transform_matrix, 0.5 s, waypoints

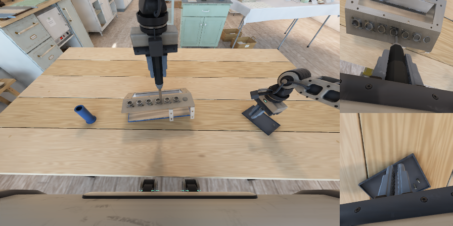R 421 -398 38, -1 5 -100, 97 25 0, 8. L 433 38 263, 0 0 -100, 13 -99 0, 28. Base. Head 0 55. Camera 112 0 494, 57 0 -82, 0 -100 0
right matrix: -0.245 0.969 -0.011 0.421 0.968 0.245 0.051 -0.398 0.052 0.001 -0.999 0.038; gripper: 0.008
left matrix: 0.991 0.130 -0.003 0.433 0.130 -0.991 -0.001 0.038 -0.003 0.001 -1.000 0.263; gripper: 0.028
base: 0.000 0.000 0.000
head: 0.000 0.961

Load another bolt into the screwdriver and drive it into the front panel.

right matrix: -0.245 0.969 -0.011 0.421 0.968 0.245 0.051 -0.398 0.052 0.002 -0.999 0.038; gripper: 0.009
left matrix: 0.991 0.130 -0.003 0.433 0.130 -0.991 -0.002 0.038 -0.003 0.001 -1.000 0.260; gripper: 0.000
